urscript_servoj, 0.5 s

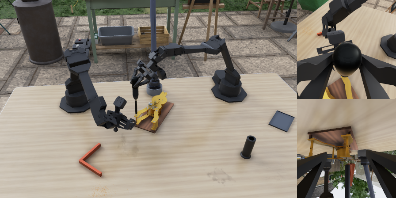R joints 24 28 99 53 84 46, 337 -168 76, -57 62 -54, -71 -70 -5, 65. L joints 68 31 49 -1 50 1, 305 -139 271, 29 -70 -65, -93 -38 0, 34. Camera 1282 -183 918, -79 9 -60, 11 99 0
servoj([0.4210, 0.4830, 1.7324, 0.9326, 1.4663, 0.8011]) # right
rq_move(6) # right
servoj([1.1912, 0.5423, 0.8626, -0.0108, 0.8772, 0.0107]) # left
rq_move(123) # left

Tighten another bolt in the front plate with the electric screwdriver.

servoj([0.4207, 0.4822, 1.7333, 0.9325, 1.4662, 0.8013]) # right
servoj([1.1911, 0.5428, 0.8723, -0.0047, 0.8704, 0.0061]) # left
rq_move(162) # left
